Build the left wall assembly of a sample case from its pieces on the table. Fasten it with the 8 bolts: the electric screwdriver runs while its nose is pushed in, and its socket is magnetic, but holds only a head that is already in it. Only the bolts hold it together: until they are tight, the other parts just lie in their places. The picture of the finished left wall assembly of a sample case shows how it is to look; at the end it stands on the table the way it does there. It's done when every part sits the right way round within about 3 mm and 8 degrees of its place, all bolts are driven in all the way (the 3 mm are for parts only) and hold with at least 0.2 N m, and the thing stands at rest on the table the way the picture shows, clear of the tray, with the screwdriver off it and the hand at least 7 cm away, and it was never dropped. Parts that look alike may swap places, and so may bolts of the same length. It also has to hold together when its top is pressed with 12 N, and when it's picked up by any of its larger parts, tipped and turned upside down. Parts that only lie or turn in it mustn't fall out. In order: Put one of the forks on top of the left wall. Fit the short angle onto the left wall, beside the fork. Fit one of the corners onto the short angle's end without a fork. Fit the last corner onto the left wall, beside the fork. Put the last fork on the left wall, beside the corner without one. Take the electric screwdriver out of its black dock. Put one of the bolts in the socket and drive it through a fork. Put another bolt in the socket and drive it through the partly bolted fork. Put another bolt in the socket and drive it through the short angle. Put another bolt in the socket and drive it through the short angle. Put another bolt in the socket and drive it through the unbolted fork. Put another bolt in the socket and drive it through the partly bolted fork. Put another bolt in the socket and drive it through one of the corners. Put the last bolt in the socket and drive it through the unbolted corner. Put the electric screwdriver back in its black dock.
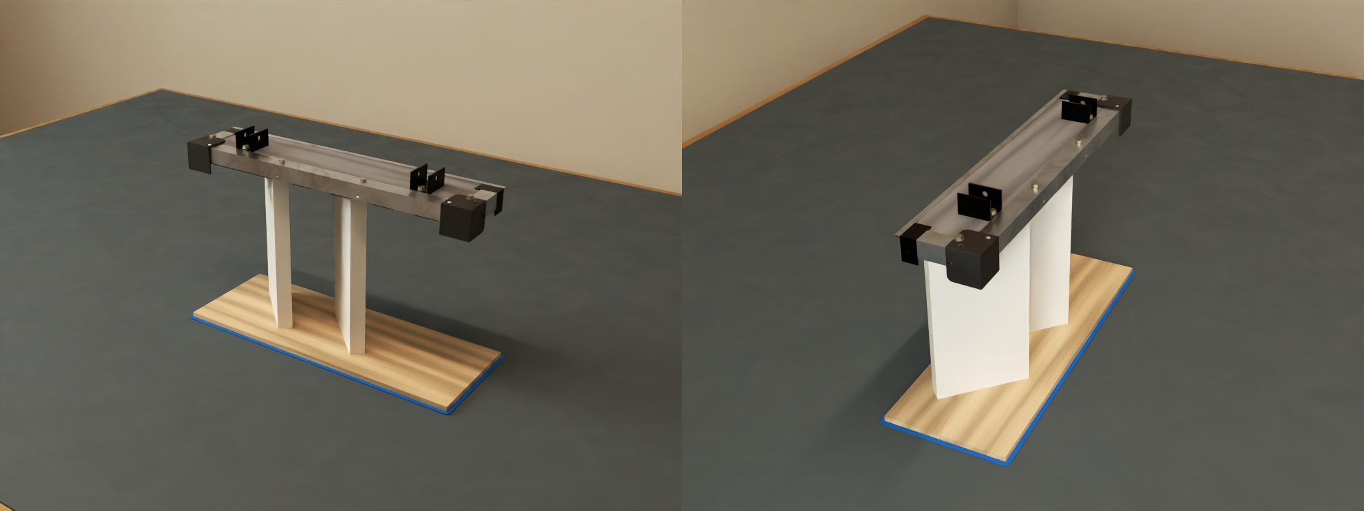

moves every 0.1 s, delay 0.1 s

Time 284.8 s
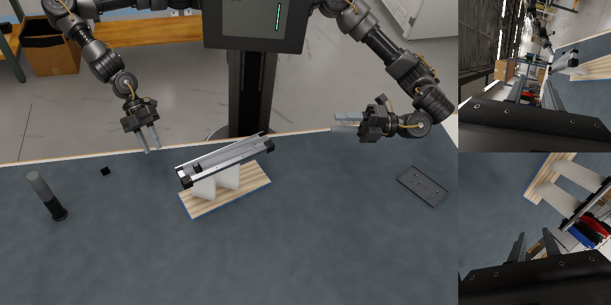C552 R439735436536566435588452500033e370663519 L572694431400500504500600500038e655708490

R451524506528522507500e513485475
R450522506528523505500
R449521508527523503500
R450519509526523502500
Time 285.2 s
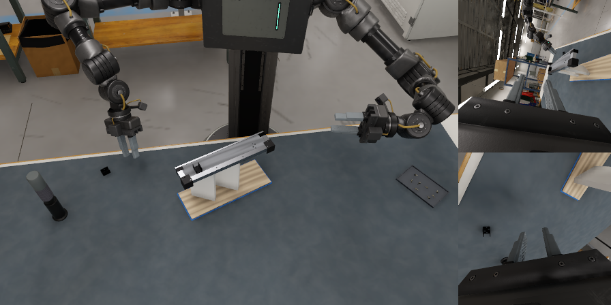C552 R419745439512590458585469458033e374657511 L572694430400500504500600500038e655707491

R452516510525522502500
R459514508521520501500
R467513506517516501500
R478515505512511500500
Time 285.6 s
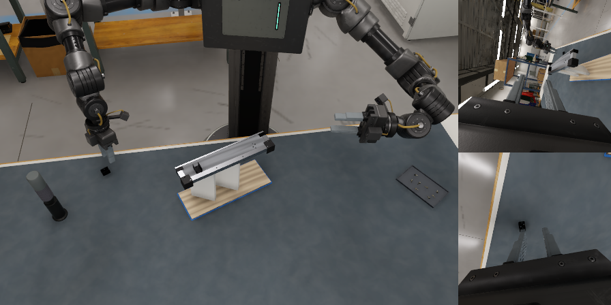C552 R399752442501599488568490427033e380656502 L572694430400500504500600500038e655707491

R487517503507506500500
R494518502503503500500
R498517500
R500510500
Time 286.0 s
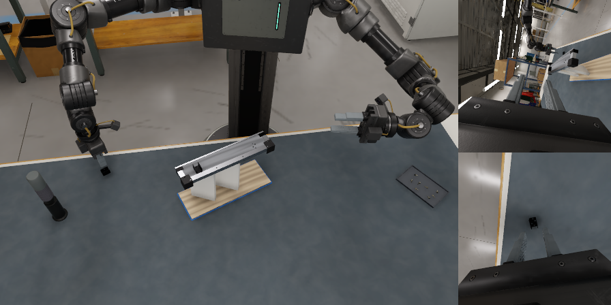C552 R392758443501600500559499419033e383660497 L572694430400500504500600500038e655707491

R500504500
hold
hold
hold
hold
